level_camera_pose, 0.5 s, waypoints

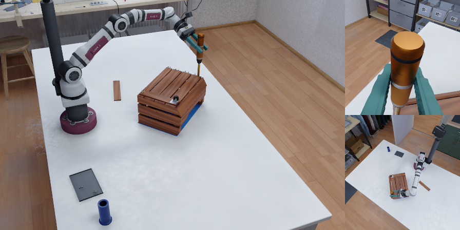R 158 826 1593, 67 46 -58, -65 0 -76, 31. Camera 1144, 1 61 79, 100 -2 0
R539707648567546442435500424031

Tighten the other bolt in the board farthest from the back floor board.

R540708648567547442435499424001
